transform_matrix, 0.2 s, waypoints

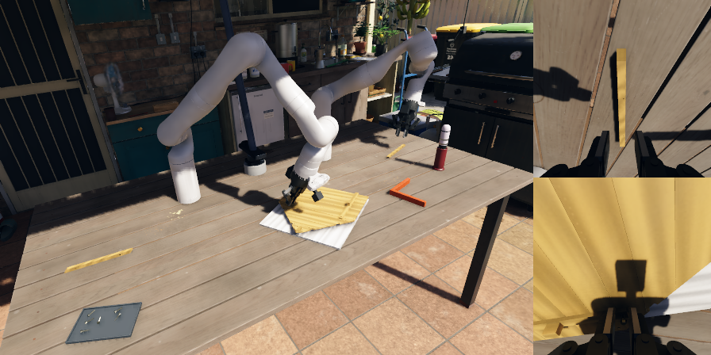R 373 -37 52, -42 -11 -90, 26 -97 -1, 14. L 212 691 90, 13 -40 -91, 95 31 0, 26. Camera 1196 -535 641, -80 39 -46, 47 88 -7
right matrix: 0.869 0.260 -0.421 0.373 0.237 -0.965 -0.109 -0.037 -0.435 -0.005 -0.900 0.052; gripper: 0.014
left matrix: -0.277 0.952 0.134 0.212 0.862 0.308 -0.403 0.691 -0.425 0.003 -0.905 0.090; gripper: 0.026

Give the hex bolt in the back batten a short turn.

right matrix: 0.877 0.261 -0.404 0.372 0.237 -0.965 -0.107 -0.037 -0.418 -0.002 -0.909 0.053; gripper: 0.022
